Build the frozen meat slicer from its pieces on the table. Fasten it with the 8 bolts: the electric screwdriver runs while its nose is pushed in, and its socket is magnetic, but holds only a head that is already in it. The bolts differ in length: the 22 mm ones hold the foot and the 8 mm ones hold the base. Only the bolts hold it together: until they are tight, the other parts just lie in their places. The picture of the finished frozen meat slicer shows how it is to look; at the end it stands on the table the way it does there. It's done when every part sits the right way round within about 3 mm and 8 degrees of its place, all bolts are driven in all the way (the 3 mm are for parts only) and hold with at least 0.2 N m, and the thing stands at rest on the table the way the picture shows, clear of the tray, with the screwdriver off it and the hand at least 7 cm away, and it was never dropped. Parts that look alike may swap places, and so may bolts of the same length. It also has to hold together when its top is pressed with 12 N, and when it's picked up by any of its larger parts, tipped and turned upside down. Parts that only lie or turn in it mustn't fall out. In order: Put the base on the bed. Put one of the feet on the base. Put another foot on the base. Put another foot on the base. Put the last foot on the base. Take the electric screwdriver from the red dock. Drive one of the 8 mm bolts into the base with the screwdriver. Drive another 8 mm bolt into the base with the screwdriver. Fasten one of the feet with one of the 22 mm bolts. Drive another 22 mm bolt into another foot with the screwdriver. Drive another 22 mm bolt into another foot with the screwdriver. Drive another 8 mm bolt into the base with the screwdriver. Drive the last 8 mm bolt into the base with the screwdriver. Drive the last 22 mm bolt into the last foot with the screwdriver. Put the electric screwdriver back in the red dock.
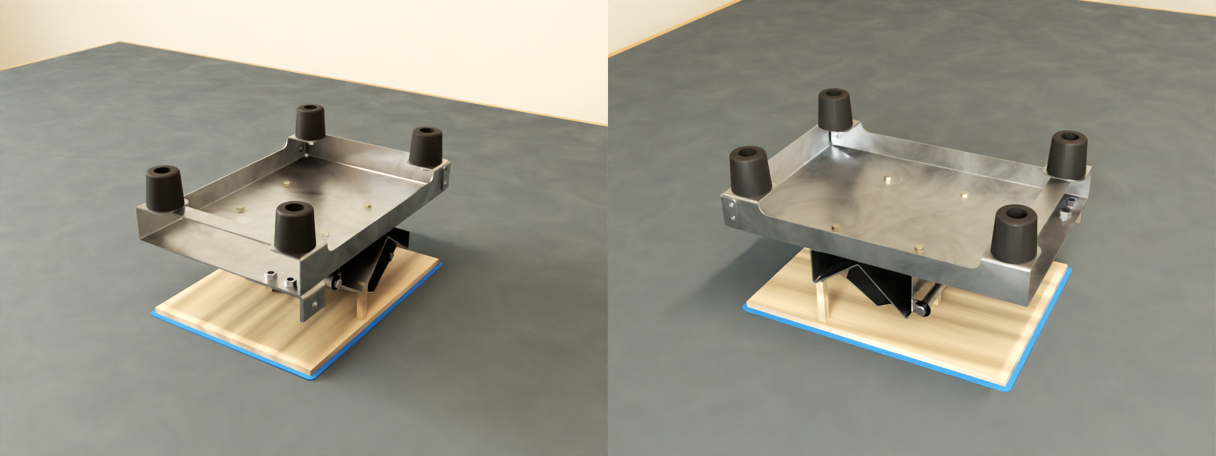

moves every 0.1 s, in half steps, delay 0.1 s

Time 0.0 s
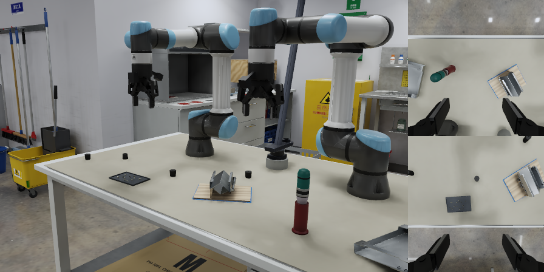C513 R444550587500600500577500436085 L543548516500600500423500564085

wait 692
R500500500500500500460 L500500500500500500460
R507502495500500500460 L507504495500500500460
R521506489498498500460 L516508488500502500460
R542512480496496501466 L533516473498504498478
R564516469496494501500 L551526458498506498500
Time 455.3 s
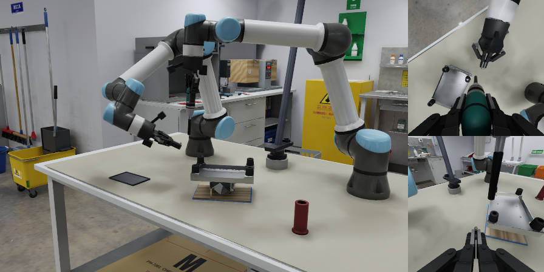C513 R475590596588546508509500400001 L489544591491600502465495594035

L510506515503470518500
L510508515503470518500
L510510515505470518500
L510512513505470518500
L508516511505470518500
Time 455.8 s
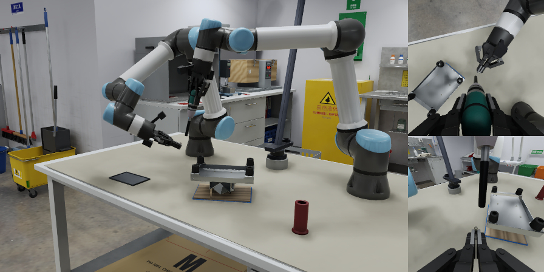C513 R475590596588546508509500400001 L492547595474597501442484580035

L503518508502472516500
L499516504502478512500
L496516503501484508500
L496512503501492506500
L498508500
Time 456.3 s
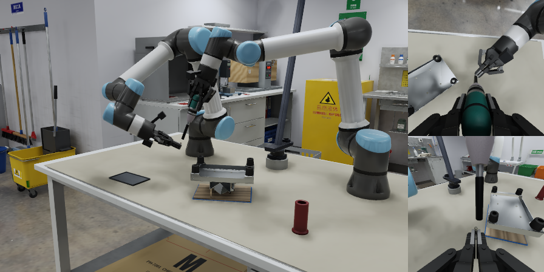C513 R475590596588546508509500400001 L492551596465593496429476566035

hold
hold
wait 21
L500500502
L501504504
L501506504
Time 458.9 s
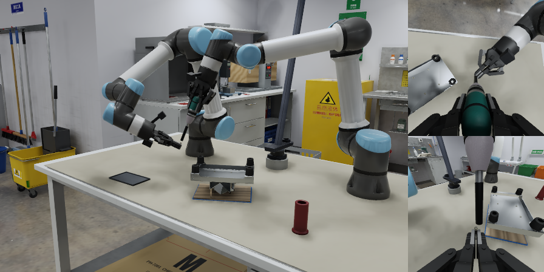C513 R475590596588546508509500400001 L491553597463593496429475565035

L501506504
L501506504
L500506502
L500506500504492499500
L500504500508482501500
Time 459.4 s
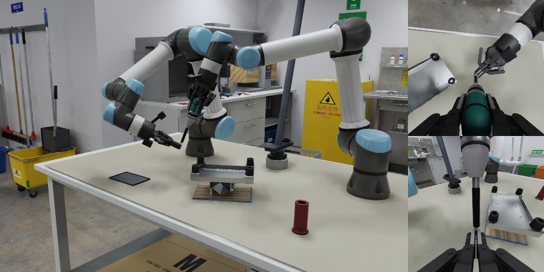C513 R475590596588546508509500400001 L491555598464593496428475565035

R500498500 L500502500510474503500
L500502498510472503500
L498502498510472501500
L498502498512470500500
L498502498510470501500
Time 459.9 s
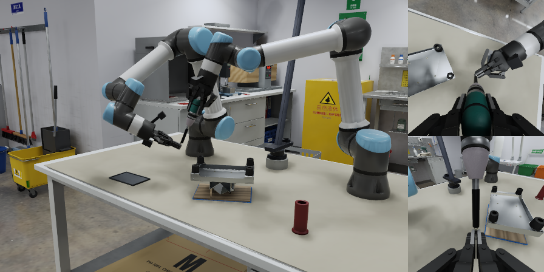C513 R475590596588547508509500400001 L491555597464593497415468542035

L498504500510472501500
L498506500510474501500
L498508500510474503500
L498506500508474503500
L500506498508476501500
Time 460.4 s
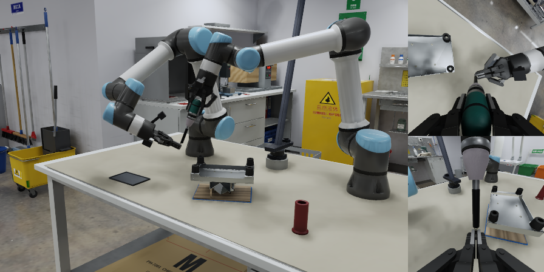C513 R475590596588547508509500400001 L491555597463593496408464516035

L498506498502498500500
L498506498490530497500
L496504501479548497500
L498504502477554497500
L500504502477556497500
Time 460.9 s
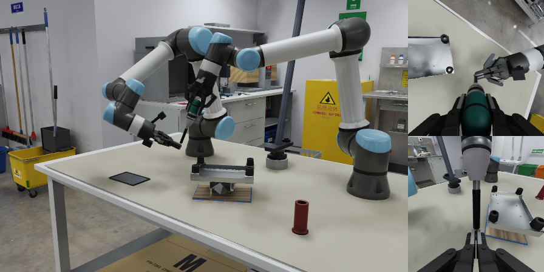C513 R475590596588547508509500400001 L491555597463593496411465529035

L500506502477558495500
L500506502477558495500
L500504500477556497500
L500504500477556497500
L498504500477558495500
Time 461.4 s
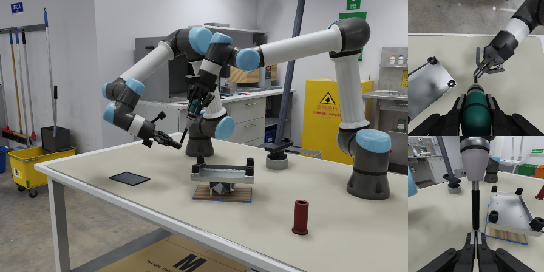C513 R475590596588547508509500400001 L491555598463593496438478575035

L498504500477556497500
L500506500477552497500
L500504500492520499500
L500504500508478501500
L500504498518452501500
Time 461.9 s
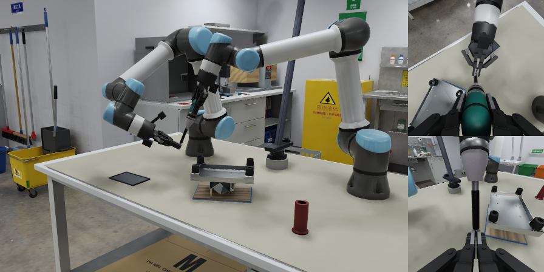C513 R475590596588547508509500400001 L491555598463593496474493596035

L500504498522444501500
L500502498522444501500
L500502500520444501500
L500502498520444501500
L500502498522444501500
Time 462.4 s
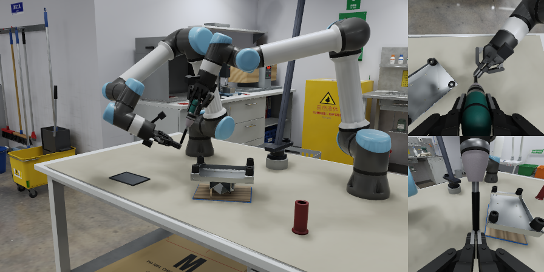C513 R475590596588547508509500400001 L491556598463593496432476570035

L500502498522446501500
L500502500520446501500
L500502500514460502500
hold
hold
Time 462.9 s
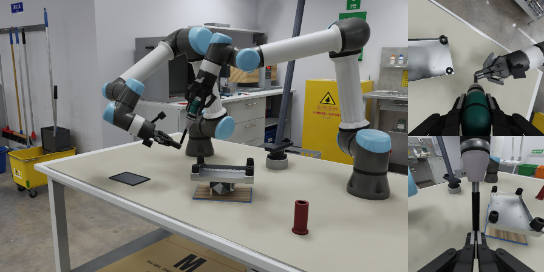C513 R475590596588547508509500400001 L491556597463593496410465525035

L500502498500500498500
hold
hold
hold
L500502500
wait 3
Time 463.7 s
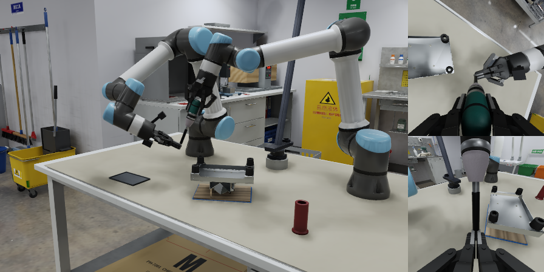C513 R475590596588547508509500400001 L491556597463593497409465524035

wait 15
R500500500500500500514
R500500500500500500504
hold
hold
hold
hold
L502494500
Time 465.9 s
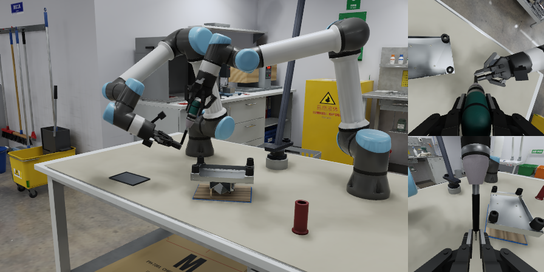C513 R475590596588547508509500400011 L491556597464593496409466524035

L502490502
R496498501 L512480500
R492496499 L524468497499500496500
R477488497500500500540 L541456490501500492500
R459478496500500500540 L560452483502500488500
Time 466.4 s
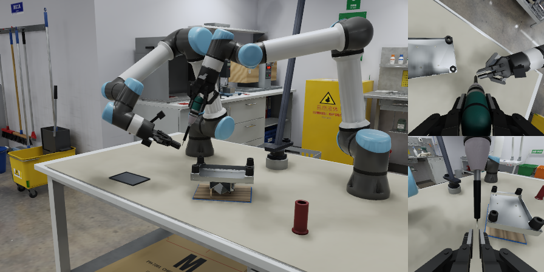C513 R473589596588547508509500400021 L496550596466594496408468524035

R441468494500500500540 L574454477502500486500
R424462495 L581462470502500484500
R416458492 L590474465501500482500
R416458490 L594488462501500482500
R430466492 L595500460501500482500
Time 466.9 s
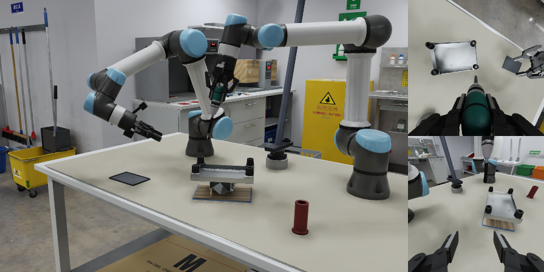C513 R455580594588547508509500400060 L516542589478598498405479524035

R453478495 L593512460501498482500
R476488499 L590524463501498482500
L582540466501500482500
L569548472500500484500
L551550479500500486500
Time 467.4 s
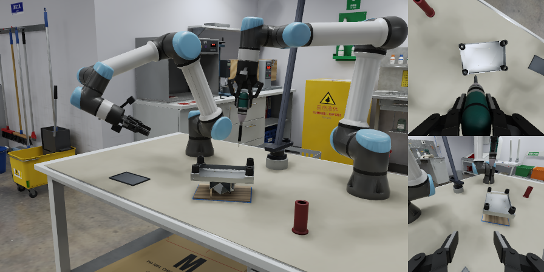C513 R446575593588547508509500400060 L539548580493600500403493523035

R500500498 L533542487501500490500
L515526494
L506512497
hold
hold
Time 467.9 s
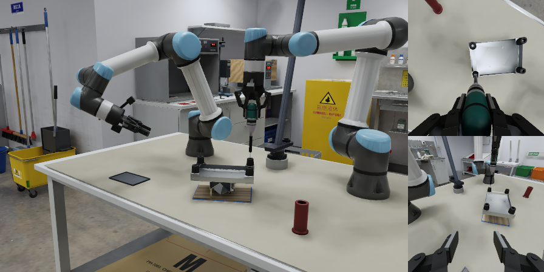C513 R446575593588546508509500400060 L545557577499600500403499523035

hold
hold
hold
hold
hold
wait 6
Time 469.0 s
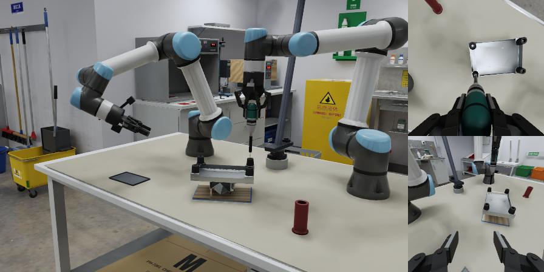C513 R446575593588547508509500400060 L545557577499600500403499523035

hold
hold
hold
hold
hold
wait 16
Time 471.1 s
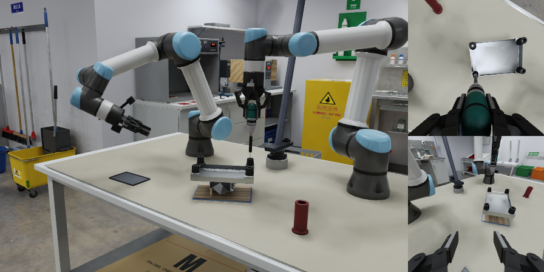C513 R446575593588547508509500400060 L545557577499600500403499523035

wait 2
L500500500
L500504502
L502508502
L502508502
L502508500
